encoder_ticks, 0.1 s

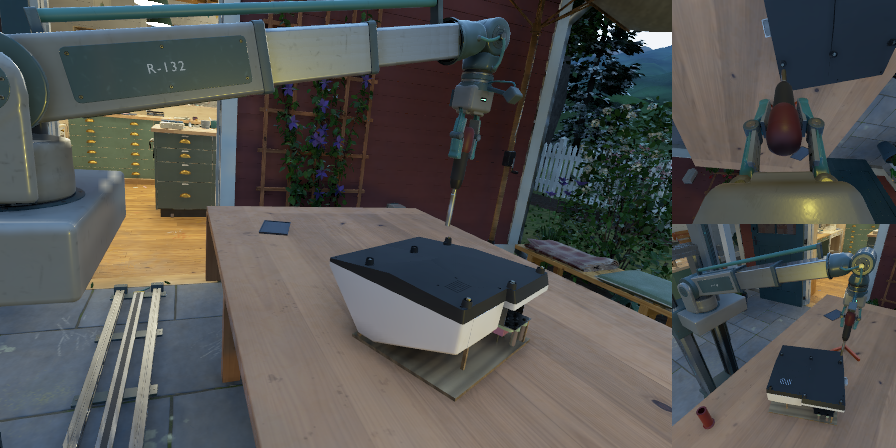R joints -10 103 173 173 0 -104 -95, 816 142 1112, -2 0 -100, -96 -27 2, 33. Torso joints 668. Base. Camera 261 -583 1163, 35 90 -26, 94 -33 10
1929,3221,173,173,2052,861,967,33,668,0,0,2048

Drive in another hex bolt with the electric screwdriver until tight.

1936,3206,184,184,2058,838,957,15,668,0,0,2048
